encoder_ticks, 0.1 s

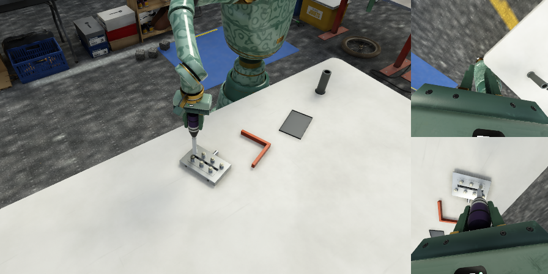R joints 23 106 -49 67 142 -82 46, 268 -731 209, 0 1 -100, -87 -50 0, 37. L joints 61 70 -40 119 141 -140 115, 400 360 267, 0 0 -100, 30 -95 -1, 24. Torso joints 322. Base. Camera 758 -1227 911, -45 51 -74, 75 66 0
2314,3257,1495,2813,3669,1119,2567,37,2744,2840,1590,3404,3648,453,3357,24,322,0,0,2048

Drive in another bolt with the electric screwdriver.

2315,3250,1491,2797,3668,1119,2556,27,2742,2841,1591,3404,3647,454,3355,24,322,0,0,2048
